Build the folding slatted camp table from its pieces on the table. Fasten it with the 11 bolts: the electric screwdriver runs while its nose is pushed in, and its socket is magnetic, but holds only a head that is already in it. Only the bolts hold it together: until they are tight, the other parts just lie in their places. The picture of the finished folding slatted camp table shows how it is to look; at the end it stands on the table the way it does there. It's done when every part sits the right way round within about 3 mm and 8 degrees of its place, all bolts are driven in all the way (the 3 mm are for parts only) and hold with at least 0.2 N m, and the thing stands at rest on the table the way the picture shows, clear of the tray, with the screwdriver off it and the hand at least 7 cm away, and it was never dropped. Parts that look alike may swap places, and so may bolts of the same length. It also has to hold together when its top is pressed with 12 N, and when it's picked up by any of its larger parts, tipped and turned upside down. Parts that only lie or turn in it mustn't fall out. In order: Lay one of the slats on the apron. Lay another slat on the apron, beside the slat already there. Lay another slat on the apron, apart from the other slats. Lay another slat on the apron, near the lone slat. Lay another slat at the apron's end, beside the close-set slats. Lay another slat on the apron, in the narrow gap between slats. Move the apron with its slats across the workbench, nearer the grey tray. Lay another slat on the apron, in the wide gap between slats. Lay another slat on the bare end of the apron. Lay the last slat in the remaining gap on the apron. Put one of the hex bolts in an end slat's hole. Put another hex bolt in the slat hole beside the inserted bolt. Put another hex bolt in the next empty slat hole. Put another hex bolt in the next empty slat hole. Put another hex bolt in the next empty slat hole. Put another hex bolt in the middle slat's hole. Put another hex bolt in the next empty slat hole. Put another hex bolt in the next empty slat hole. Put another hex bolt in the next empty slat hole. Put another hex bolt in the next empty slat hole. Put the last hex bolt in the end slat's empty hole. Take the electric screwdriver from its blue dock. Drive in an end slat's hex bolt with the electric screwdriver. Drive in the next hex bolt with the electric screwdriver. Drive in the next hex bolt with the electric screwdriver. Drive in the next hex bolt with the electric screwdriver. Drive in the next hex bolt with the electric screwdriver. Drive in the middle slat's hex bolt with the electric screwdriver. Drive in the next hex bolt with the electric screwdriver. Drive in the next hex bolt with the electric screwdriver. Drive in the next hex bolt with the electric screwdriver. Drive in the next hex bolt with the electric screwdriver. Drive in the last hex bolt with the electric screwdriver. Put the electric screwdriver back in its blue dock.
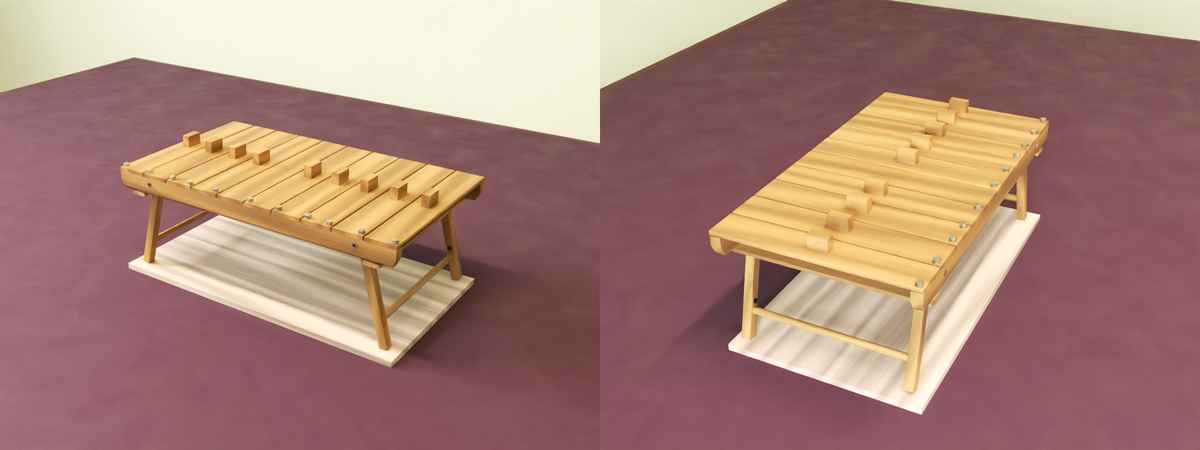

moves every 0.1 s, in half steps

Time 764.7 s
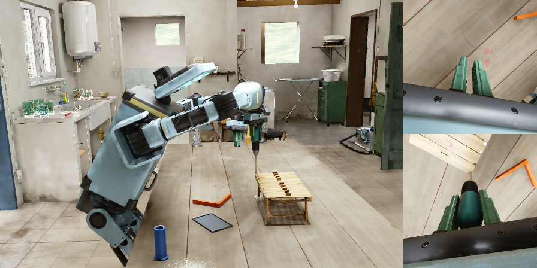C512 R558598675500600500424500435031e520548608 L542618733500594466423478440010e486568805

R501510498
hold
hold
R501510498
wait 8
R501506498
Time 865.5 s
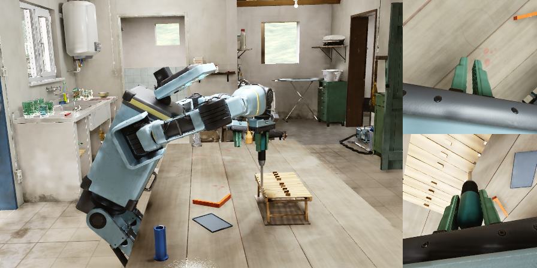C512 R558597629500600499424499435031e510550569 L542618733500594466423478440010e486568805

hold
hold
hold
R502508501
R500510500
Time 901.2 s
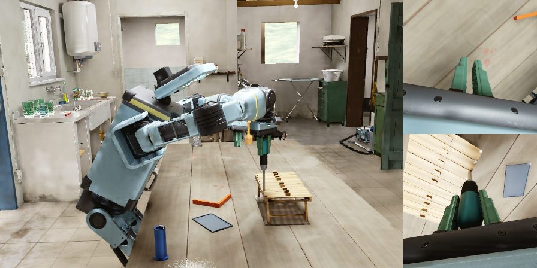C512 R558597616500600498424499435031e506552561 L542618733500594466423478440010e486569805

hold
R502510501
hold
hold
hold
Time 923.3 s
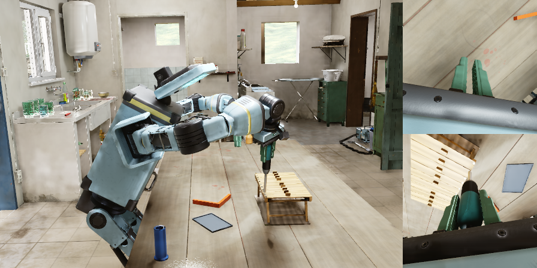C512 R557596595499595530424519438031e491561543 L542618733500594466423478440010e486568805

R499488526469500500500
R498490528469500500500
R496494527471500500500e525468536
R499496521478500500500
R499496515485500499500
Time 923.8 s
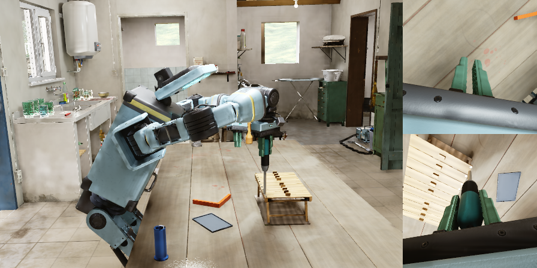C512 R557594602499600502424501435031e499554552 L542618733500594466423478440010e486569805

R500496509492500498500
hold
hold
hold
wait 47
R499498497
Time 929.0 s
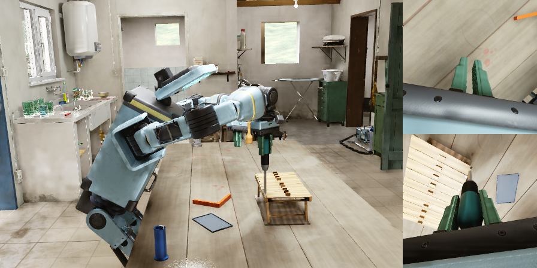C512 R557594603500600499424499435031e500553554 L542618733500594466423478440010e486569805

R500498491
R501500485
R502502486
R503504490
R502504496
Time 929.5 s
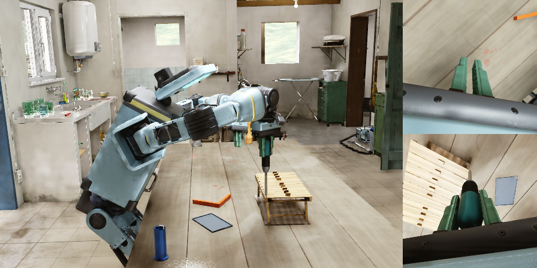C512 R557595600500600499424499435031e499554552 L542618733500594466423478440010e486569805

R501502498
R500502500
R498502499
R500504500
hold
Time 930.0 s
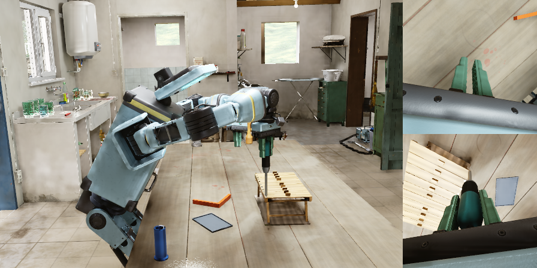C512 R557595600500600499424499435031e499554552 L542618733500594466423478440010e486569805

R501506503
hold
R501506503
hold
R502508501
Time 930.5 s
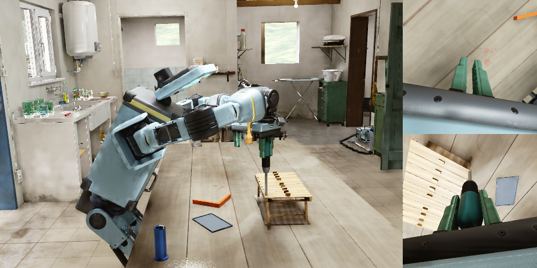C512 R558595600500600499424499435031e499554552 L542618733500594466423478440010e486569805

R502510501
R502510501
R501510498
hold
R500508500
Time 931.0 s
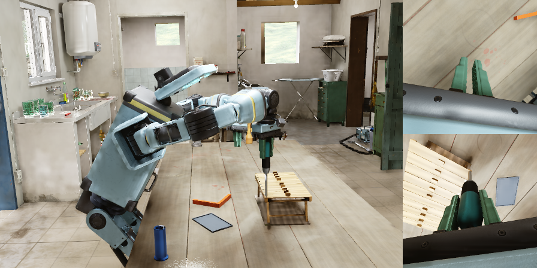C512 R558596600500600499424499435031e499554552 L542618733500594466423478440010e486569805

hold
R500510500
hold
hold
hold
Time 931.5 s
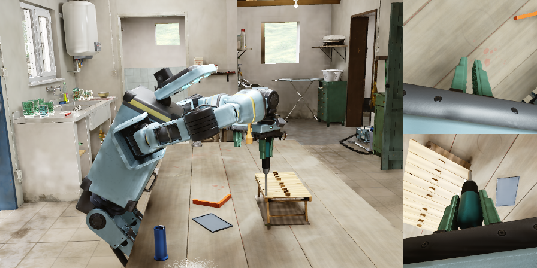C512 R558596600500600499424499435031e499555552 L542618733500594466423478440010e486569805

hold
hold
hold
hold
hold
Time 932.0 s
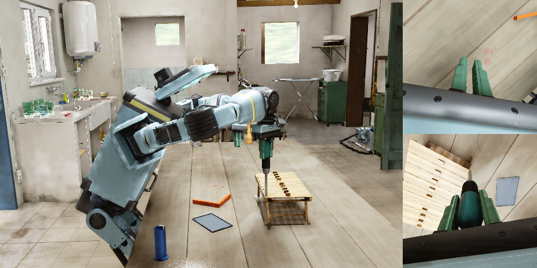C512 R558597600500600499424499435031e499555552 L542618733500594466423478440010e486569805

hold
hold
hold
hold
R500510500
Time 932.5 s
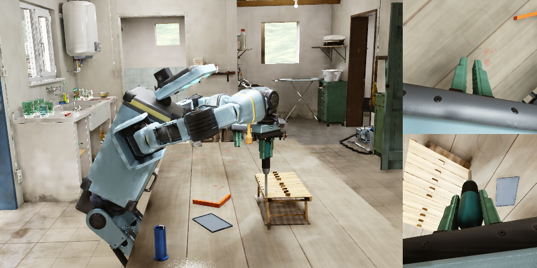C512 R558597600500600499424499435031e499555552 L542618733500594466423478440010e486569805

R500512500
hold
R502510501
hold
hold
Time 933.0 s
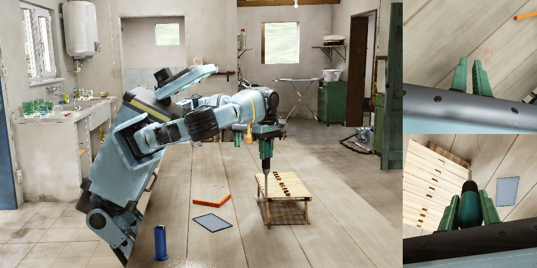C512 R558597600500600499424499435031e499555552 L542618733500594466423478440010e486569805

hold
hold
hold
R501510503
hold
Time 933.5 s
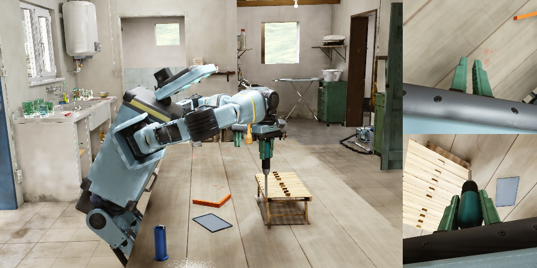C512 R558597600500600498424499435031e499555552 L542618733500594466423478440010e486569805

hold
hold
hold
hold
R501510503
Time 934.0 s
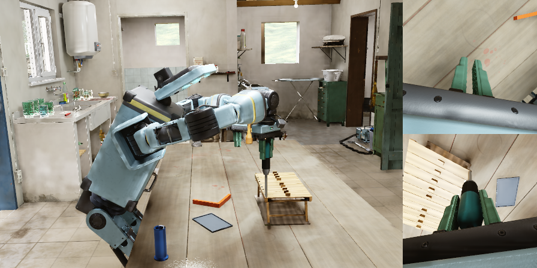C512 R558597601500600498424499435031e499555553 L542618733500594466423478440010e486569805

hold
hold
R500510500
hold
hold
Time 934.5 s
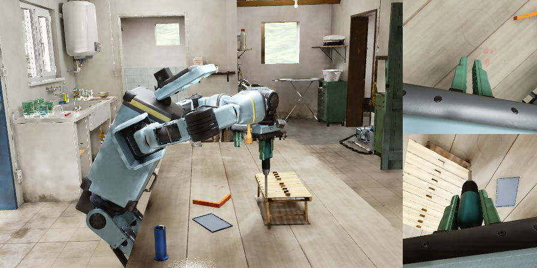C512 R558597601500600498424499435031e499555552 L542618733500594466423478440010e486569805

R502510501
hold
hold
hold
hold
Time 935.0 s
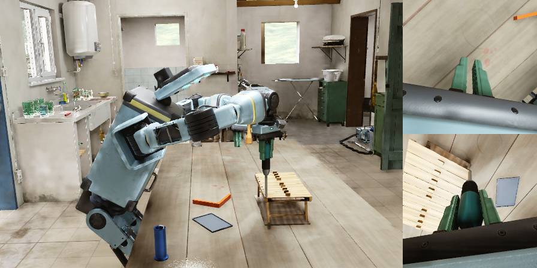C512 R558598600500600498424499435031e499555552 L542618733500594466423478440010e486569805

hold
R501506503
R502502501
R502502501
R502508501
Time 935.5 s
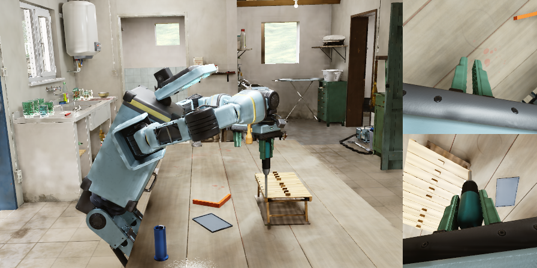C512 R558597600499600498424499435031e499555553 L542618733500594466423478440010e486569805

R501512503500500500500
R502512501
R500512500
R500512500
hold
